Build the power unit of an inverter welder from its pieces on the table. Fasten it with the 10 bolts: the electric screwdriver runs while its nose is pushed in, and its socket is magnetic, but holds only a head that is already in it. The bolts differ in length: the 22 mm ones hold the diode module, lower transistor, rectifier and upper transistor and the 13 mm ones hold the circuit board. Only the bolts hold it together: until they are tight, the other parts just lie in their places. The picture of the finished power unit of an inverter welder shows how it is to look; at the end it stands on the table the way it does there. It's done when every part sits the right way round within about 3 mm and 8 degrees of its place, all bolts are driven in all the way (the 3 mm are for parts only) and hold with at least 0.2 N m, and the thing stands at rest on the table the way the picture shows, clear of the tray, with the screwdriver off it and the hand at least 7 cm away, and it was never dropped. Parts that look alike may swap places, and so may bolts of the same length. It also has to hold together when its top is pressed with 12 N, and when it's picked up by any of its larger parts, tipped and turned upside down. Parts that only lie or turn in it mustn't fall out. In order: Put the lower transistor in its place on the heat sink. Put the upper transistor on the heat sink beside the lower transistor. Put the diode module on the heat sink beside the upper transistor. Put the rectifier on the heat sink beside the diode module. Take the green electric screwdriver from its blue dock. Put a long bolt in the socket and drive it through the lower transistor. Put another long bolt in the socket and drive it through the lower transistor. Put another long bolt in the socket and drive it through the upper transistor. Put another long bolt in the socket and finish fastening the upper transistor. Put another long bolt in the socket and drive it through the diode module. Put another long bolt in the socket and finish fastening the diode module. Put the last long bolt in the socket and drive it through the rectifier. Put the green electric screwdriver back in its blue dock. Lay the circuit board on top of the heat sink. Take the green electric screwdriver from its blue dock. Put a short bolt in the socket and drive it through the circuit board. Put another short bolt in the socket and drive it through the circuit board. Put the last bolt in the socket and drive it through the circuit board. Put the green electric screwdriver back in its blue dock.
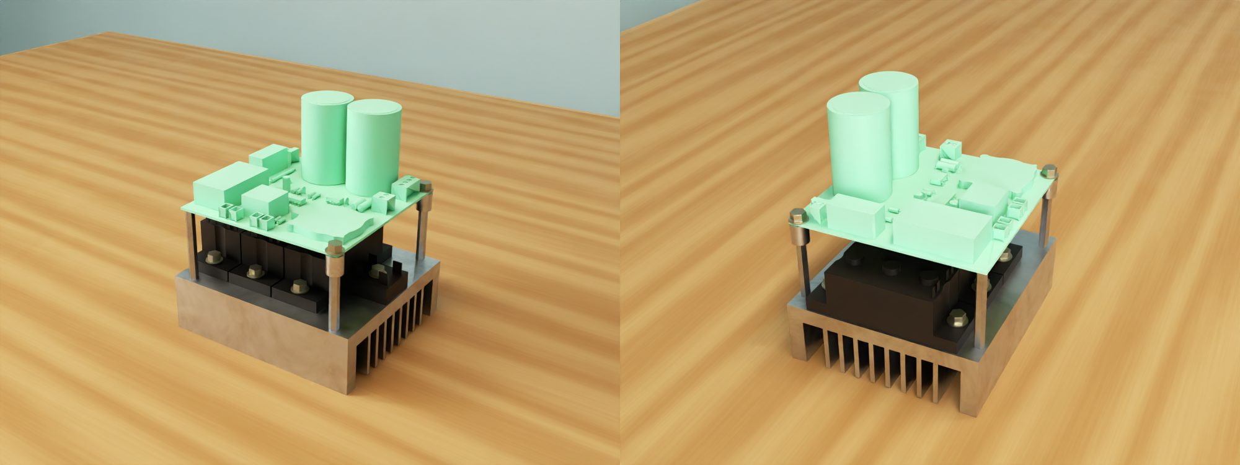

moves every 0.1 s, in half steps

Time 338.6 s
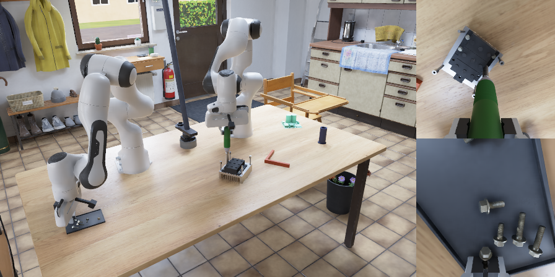C524 R353713518499600500505500400004e398572570 L516659602500600498401500485030e542552704

hold
hold
hold
L501510502
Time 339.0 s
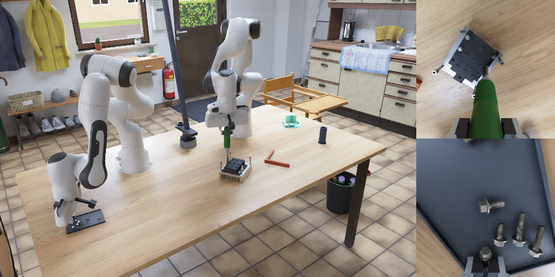C524 R353713518499600500505500400004e398572570 L516659602500600498401500485030e542552704

hold
L500508500
L500508500
hold
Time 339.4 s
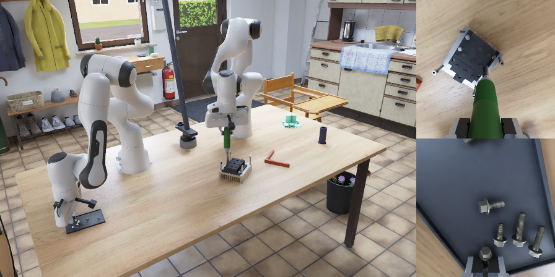C524 R353713518499600500505500400004e398572570 L516660602500600498401500485030e542552704

hold
L501508502
hold
L501508502
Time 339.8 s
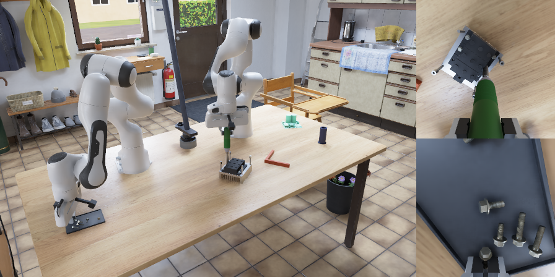C524 R353713518499600500505500400004e398572570 L516660602500600498401500485030e542552704

hold
L501510502
hold
hold
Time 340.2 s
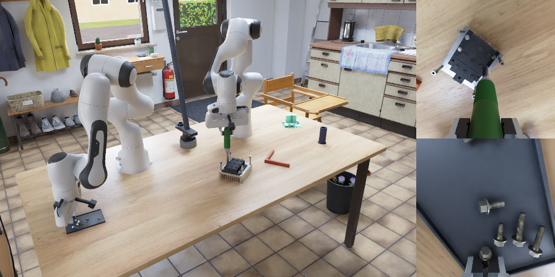C524 R353713518499600500505500400004e398572570 L516660602500600498401500485030e542552704

hold
hold
hold
hold
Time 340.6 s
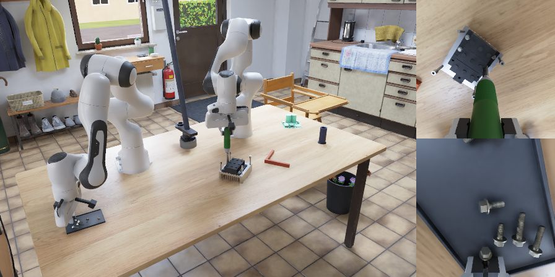C524 R353713518499600500505500400004e398572570 L516660602500600498401500485030e542552704

L501508502
hold
hold
hold
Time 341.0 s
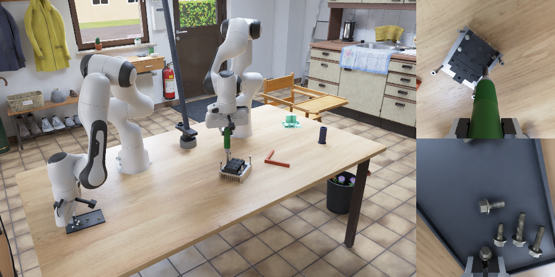C524 R353713518499600500505500400004e398572570 L516660602500600498401500485030e542552704

hold
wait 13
R500496500 L501506502
R501486502 L501500502
R503474500 L501492502
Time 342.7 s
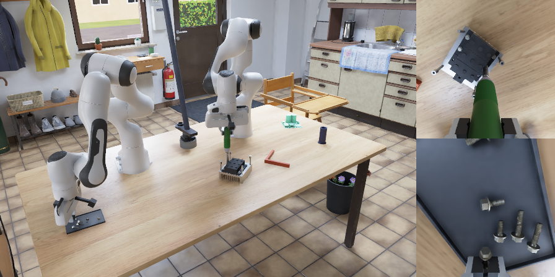C524 R353711518499600500505500400004e398571571 L516659602500600498401499485030e542552704

R504458499500500497500 L500480503
R512446499504498492500 L500462503
R531432495505496486500 L500446500
R556428491506494485500 L499436496
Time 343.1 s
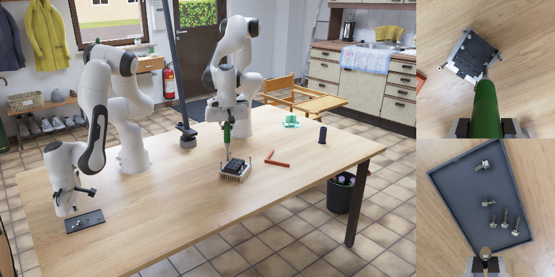C524 R358699517506600502507501400004e399564580 L516651602500600498401500485030e541551709

R576434488506492485500 L496422485
R590448491506490485500 L493412473
R598460495505490486500 L488412454
R602468499502492489500 L485420436
